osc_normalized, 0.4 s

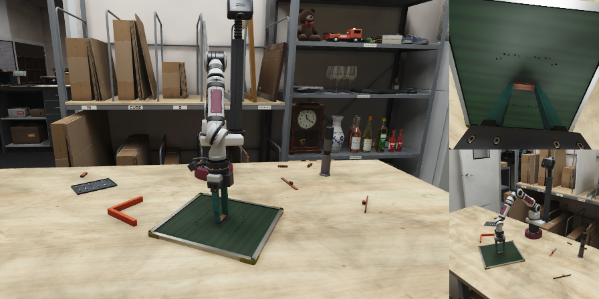R 436 -19 787, 4 7 -100, -86 52 0, 45. Camera 1264 -126 1212, -96 13 -25, 13 99 2

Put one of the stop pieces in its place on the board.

[0.001, 0.000, -0.003, -0.009, 0.007, -0.001, -0.40]
